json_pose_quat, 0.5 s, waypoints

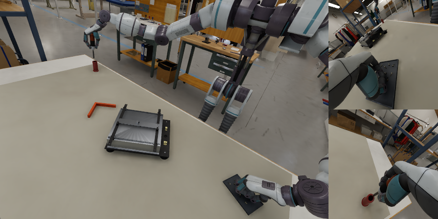R 372 -1039 212, 0 0 -100, 77 -64 0, 21, tips 22 34 153, 34 76 155, 9 76 154. L 558 327 3, 1 -11 -99, -11 99 -11, 0, tips 24 -49 133, 28 -65 135, 8 -54 89. Base. Camera 1074 167 652, -68 -42 -60, -61 78 15
{"right": {"position": [0.372, -1.039, 0.212], "rotation": [0.001, -0.906, -0.423, 0.001], "gripper": 0.021, "thumb": [0.022, 0.034, 0.153], "index": [0.034, 0.076, 0.155], "middle": [0.009, 0.076, 0.154]}, "left": {"position": [0.558, 0.327, 0.003], "rotation": [0.004, -0.057, 0.997, -0.055], "gripper": 0.000, "thumb": [0.024, -0.049, 0.133], "index": [0.028, -0.065, 0.135], "middle": [0.008, -0.054, 0.089]}, "base": [0.000, 0.000, 0.000]}

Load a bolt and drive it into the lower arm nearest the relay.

{"right": {"position": [0.372, -1.038, 0.213], "gripper": 0.006, "thumb": [0.026, 0.060, 0.145], "index": [0.030, 0.057, 0.148], "middle": [0.009, 0.071, 0.152]}, "left": {"position": [0.557, 0.327, 0.031], "rotation": [0.005, -0.057, 0.997, -0.055], "thumb": [0.025, -0.051, 0.131], "index": [0.029, -0.063, 0.134], "middle": [0.009, -0.054, 0.081]}}
